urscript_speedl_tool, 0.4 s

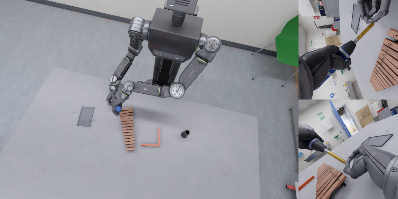R -199 1078 414, 52 24 -82, -84 -7 -55, 0, tips 15 34 90, 16 44 91, 5 37 55, -8 35 49, -18 34 45. L -150 989 325, 14 61 -78, 99 -3 16, 0, tips 14 -48 101, 17 -59 103, 4 -34 103, -10 -49 102, -23 -48 91. Base. Camera 1137, 5 92 40, 100 -5 0

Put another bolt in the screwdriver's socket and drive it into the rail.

speedl(in_tool([0.000, 0.000, 0.000, 0.00, 0.00, 0.00]), a=5) # right
rq_move(255) # right
set_thumb([0.000, 0.000, 0.000]) # right
set_index([0.000, 0.000, 0.000]) # right
set_middle([0.000, 0.000, 0.000]) # right
set_ring([0.000, 0.000, 0.000]) # right
set_little([0.000, 0.000, 0.000]) # right
speedl(in_tool([-0.002, -0.015, 0.000, 0.39, -0.09, 0.05]), a=5) # left
rq_move(255) # left
set_thumb([0.000, 0.000, 0.000]) # left
set_index([0.000, 0.000, 0.000]) # left
set_middle([0.000, 0.000, 0.000]) # left
set_ring([0.000, 0.000, 0.000]) # left
set_little([0.000, 0.000, 0.000]) # left
set_base([0.000, 0.000, 0.000])
